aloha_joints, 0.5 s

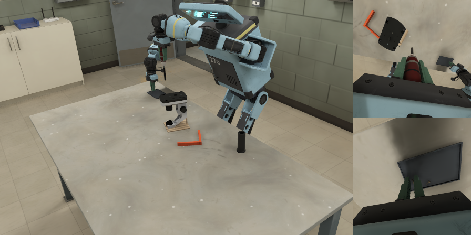R joints 86 85 -90 112 76 -64 -148, 361 -470 26, 0 0 -100, 5 100 0, 11. L joints 138 -1 -87 68 -69 101 -109, 485 -57 398, 0 0 -100, 0 -100 0, 31. Torso joints 428. Base. Camera 1371 1522 983, -45 -75 -48, -84 54 -6
[2.405, -0.016, -1.516, 1.179, -1.206, 1.769, -1.897, 0.28, 1.493, 1.486, -1.575, 1.949, 1.329, -1.124, -2.575, 0.10, 0.428, 0.000, 0.000, 0.000]

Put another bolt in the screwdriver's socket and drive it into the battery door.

[2.406, -0.016, -1.515, 1.177, -1.205, 1.771, -1.898, 0.19, 1.471, 1.469, -1.586, 1.925, 1.311, -1.096, -2.588, 0.10, 0.428, 0.000, 0.000, 0.000]
